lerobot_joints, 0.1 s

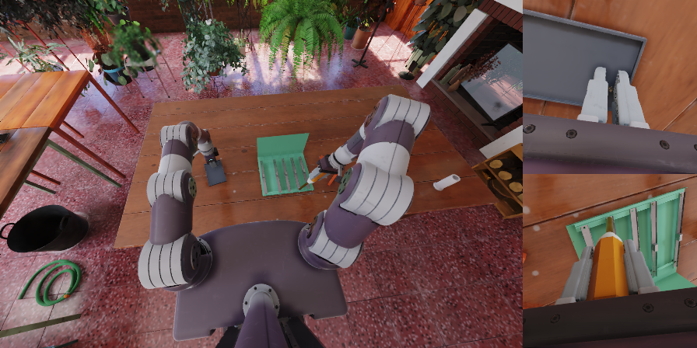R joints 34 22 45 91 32 39 -61, 363 -301 896, 2 39 -92, 1 92 39, 33. L joints 1 77 1 65 0 37 -76, 571 195 775, 0 0 -100, 97 26 0, 12. Torso joints 736. Base. Camera 9 -9 1595, 49 -6 -87, -12 -99 0
{"right_j1.pos": 33.9, "right_j2.pos": 21.7, "right_j3.pos": 44.6, "right_j4.pos": 90.7, "right_j5.pos": 32.1, "right_j6.pos": 39.0, "right_j7.pos": -61.0, "right_grip.pos": 35, "left_j1.pos": 0.7, "left_j2.pos": 77.2, "left_j3.pos": 0.8, "left_j4.pos": 64.7, "left_j5.pos": -0.1, "left_j6.pos": 37.2, "left_j7.pos": -75.7, "left_grip.pos": 13, "t1.pos": 735.9, "forward.pos": 0.0, "left.pos": 0.0, "turn_left.pos": 0.0}

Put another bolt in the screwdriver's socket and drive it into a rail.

{"right_j1.pos": 34.1, "right_j2.pos": 21.7, "right_j3.pos": 44.3, "right_j4.pos": 90.7, "right_j5.pos": 31.4, "right_j6.pos": 39.2, "right_j7.pos": -60.6, "right_grip.pos": 0, "left_j1.pos": 0.7, "left_j2.pos": 77.4, "left_j3.pos": 0.8, "left_j4.pos": 64.4, "left_j5.pos": -0.3, "left_j6.pos": 37.1, "left_j7.pos": -75.5, "left_grip.pos": 13, "t1.pos": 735.8, "forward.pos": 0.0, "left.pos": 0.0, "turn_left.pos": 0.0}
